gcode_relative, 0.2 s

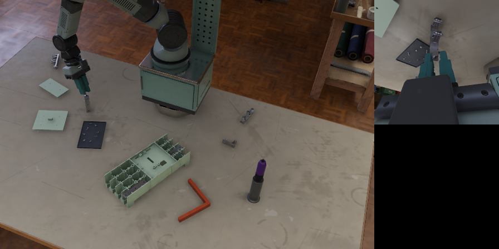R 200 -332 114, 16 35 -92, -96 26 -6, 14. Camera 1345 531 1347, -66 -23 -72, -37 93 4

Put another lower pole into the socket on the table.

G91 G1 X4.3 Y5.7 Z1.0 A-8.6 B8.3 C7.0 S14.4
